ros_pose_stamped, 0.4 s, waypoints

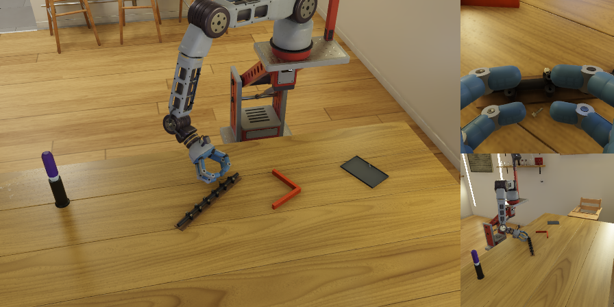R 664 -385 40, 71 49 -50, 57 -82 1, 23, tips 18 -20 130, 18 19 130, -18 19 130, -18 -19 130. Base. Camera 1802 -615 1125, -75 17 -64, 22 98 1
pose: {position: {x: 0.6635, y: -0.3847, z: 0.0399}, orientation: {x: -0.825, y: -0.263, z: -0.479, w: 0.146}}
gripper: {position: 0.0231}
thumb: {thumb_x: 0.0184, thumb_y: -0.0202, thumb_z: 0.1303}
index: {index_x: 0.0184, index_y: 0.0189, index_z: 0.1302}
middle: {middle_x: -0.0184, middle_y: 0.0187, middle_z: 0.1300}
ring: {ring_x: -0.0184, ring_y: -0.0186, ring_z: 0.1300}
base: {forward: 0.0000, left: 0.0000, turn_left: 0.000}

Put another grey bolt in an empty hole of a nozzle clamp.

pose: {position: {x: 0.6642, y: -0.3843, z: 0.0329}, orientation: {x: -0.824, y: -0.267, z: -0.477, w: 0.148}}
gripper: {position: 0.0246}
thumb: {thumb_x: 0.0184, thumb_y: -0.0203, thumb_z: 0.1307}
index: {index_x: 0.0184, index_y: 0.0209, index_z: 0.1308}
middle: {middle_x: -0.0184, middle_y: 0.0207, middle_z: 0.1306}
ring: {ring_x: -0.0184, ring_y: -0.0204, ring_z: 0.1306}
base: {forward: 0.0000, left: -0.0002, turn_left: 0.000}
